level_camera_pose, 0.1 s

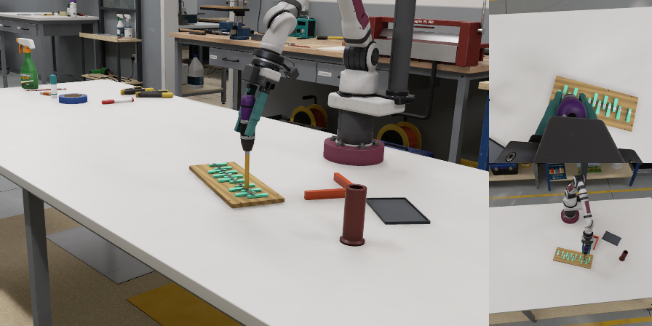R 7 292 1294, -29 94 -18, -53 0 85, 32. Camera 1213, 1 27 96, 100 -2 0
R502573574471594482447500585032

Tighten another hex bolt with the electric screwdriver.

R502574573471594482447500585026
